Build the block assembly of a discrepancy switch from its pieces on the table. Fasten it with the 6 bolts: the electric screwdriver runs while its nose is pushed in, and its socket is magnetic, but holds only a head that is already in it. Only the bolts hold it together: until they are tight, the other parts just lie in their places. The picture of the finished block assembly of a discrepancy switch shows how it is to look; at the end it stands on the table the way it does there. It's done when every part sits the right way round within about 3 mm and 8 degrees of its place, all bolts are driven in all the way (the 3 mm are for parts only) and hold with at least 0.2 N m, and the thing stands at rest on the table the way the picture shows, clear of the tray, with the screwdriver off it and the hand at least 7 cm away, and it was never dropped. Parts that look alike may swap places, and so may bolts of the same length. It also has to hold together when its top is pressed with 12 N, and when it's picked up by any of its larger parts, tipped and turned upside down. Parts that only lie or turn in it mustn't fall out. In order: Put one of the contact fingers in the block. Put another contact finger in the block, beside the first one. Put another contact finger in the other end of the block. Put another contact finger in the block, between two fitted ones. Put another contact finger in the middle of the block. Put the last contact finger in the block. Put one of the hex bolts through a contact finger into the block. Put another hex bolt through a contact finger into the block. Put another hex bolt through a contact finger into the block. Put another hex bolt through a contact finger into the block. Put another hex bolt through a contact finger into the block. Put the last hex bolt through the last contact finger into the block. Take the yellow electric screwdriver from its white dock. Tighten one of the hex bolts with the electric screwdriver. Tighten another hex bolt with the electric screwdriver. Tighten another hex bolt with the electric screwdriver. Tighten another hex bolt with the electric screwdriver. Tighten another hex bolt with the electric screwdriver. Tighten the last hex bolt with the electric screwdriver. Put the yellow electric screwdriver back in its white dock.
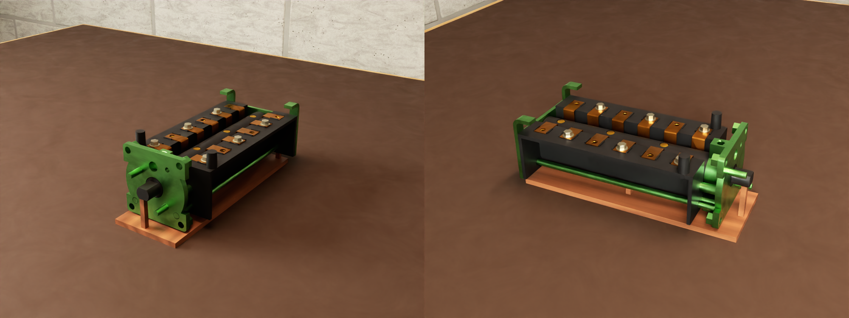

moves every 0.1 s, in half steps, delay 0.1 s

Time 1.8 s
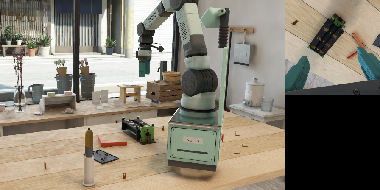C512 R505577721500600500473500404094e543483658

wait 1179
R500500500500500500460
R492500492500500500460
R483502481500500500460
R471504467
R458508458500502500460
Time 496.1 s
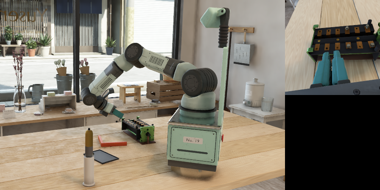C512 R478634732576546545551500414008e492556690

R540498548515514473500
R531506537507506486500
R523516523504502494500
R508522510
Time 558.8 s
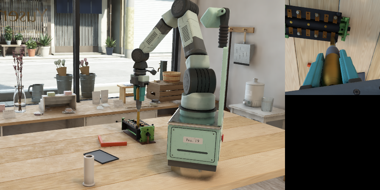C512 R499609714500600500569500428030e548494682

hold
hold
R500502500
R500504500
R500506500
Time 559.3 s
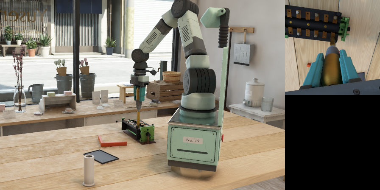C512 R499609714500600500569500428030e548494682

R500508500
hold
hold
hold
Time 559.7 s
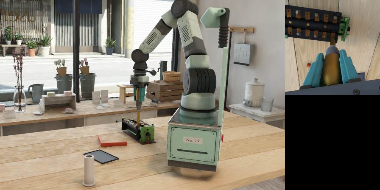C512 R499609714500600500569500428030e548494682

R500506500
hold
R502506500
hold
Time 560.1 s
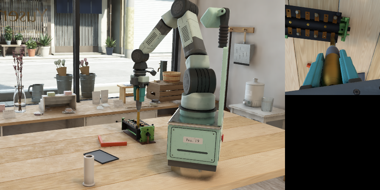C512 R499610714500600500569500428030e548494682

R500506500
R500506500
hold
R500508500
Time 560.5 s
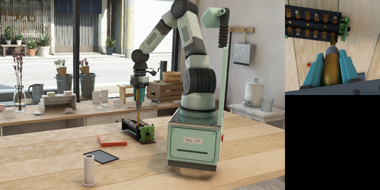C512 R499610714500600500569500428030e548494682

hold
hold
hold
hold
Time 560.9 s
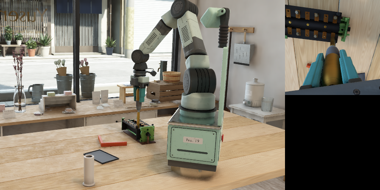C512 R499610714500600500569500428030e548495682

hold
hold
hold
Re461488472
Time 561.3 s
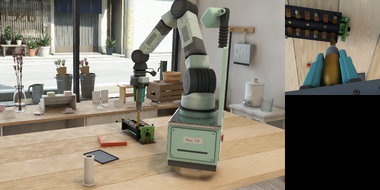C512 R499610714500600500569500428030e548495682

hold
R500504498
hold
R500506500
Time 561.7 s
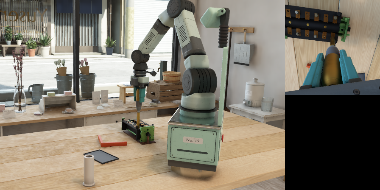C512 R499610714500600500569500428030e543493679

R500506500
R500508500
hold
hold
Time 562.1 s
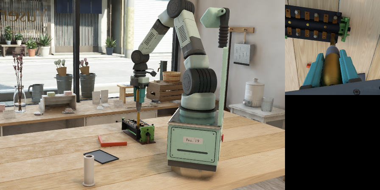C512 R499611714501600500570500428030e543493679

hold
hold
R502508500
hold
hold
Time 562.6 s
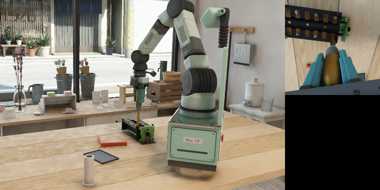C512 R499611714500600500569500428030e543493679

hold
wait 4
R500508500
hold
hold
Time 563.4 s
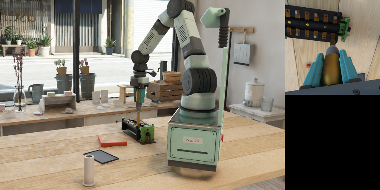C512 R499611714500600500569499428030e543493679

hold
hold
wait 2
Re486498493
hold
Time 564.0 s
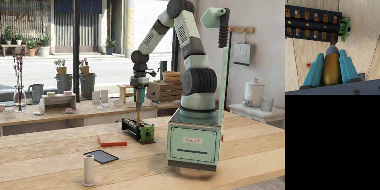C512 R499611714500600500569500428030e542493678

R500504498
R502496498
R502484500
R494472506
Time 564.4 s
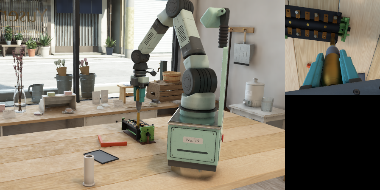C512 R499609714500600500569500428030e542492677

R485462519
R475472531
R470486541
R472494539
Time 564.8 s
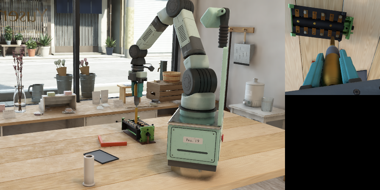C512 R494604720501600500569499428030e541493678

R475498533
R483500525
R489502514
R494500506
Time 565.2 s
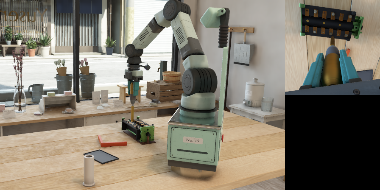C512 R490604726501600500569500428030e538497682

hold
hold
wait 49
R502500502500508500500
R504502504500516500500
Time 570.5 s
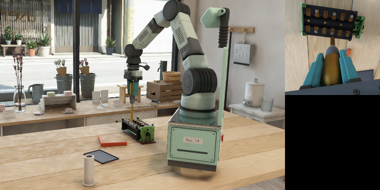C512 R490604726500600500569500427030e538497682

R506504506500518500500
R510504508500520500500
R510506506500520500500
R506508504500518500500
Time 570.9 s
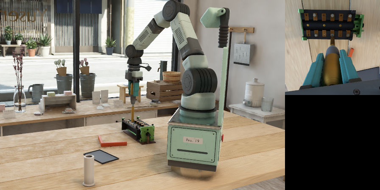C512 R492605727500600500557500418030e538497682

R504508504500512500500
R502508502
R500506500
R500504500
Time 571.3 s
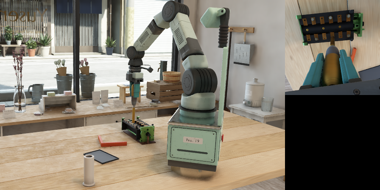C512 R492607728500600500551500414030e537498683

hold
R500500500
R500500500
hold
